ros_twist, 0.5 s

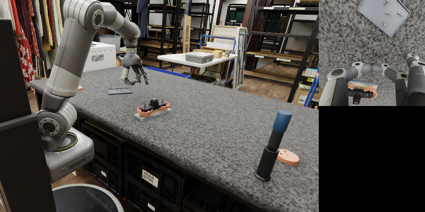R 536 70 93, 3 -4 -100, 100 1 3, 0, tips 0 -11 158, 30 94 176, 0 8 160, -30 95 176. Base. Camera -236 -680 427, 75 53 -40, 60 -80 7

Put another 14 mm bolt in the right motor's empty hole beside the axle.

twist: {linear: {x: -0.006, y: -0.063, z: 0.009}, angular: {x: -0.17, y: 0.05, z: -0.87}}
gripper: {position: 0.000}
thumb: {thumb_x: 0.000, thumb_y: 0.000, thumb_z: 0.000}
index: {index_x: 0.000, index_y: 0.000, index_z: 0.000}
middle: {middle_x: 0.000, middle_y: 0.000, middle_z: 0.000}
ring: {ring_x: 0.000, ring_y: 0.000, ring_z: 0.000}
cmd_vel: {linear: {x: 0.000, y: 0.000}, angular: {z: 0.000}}
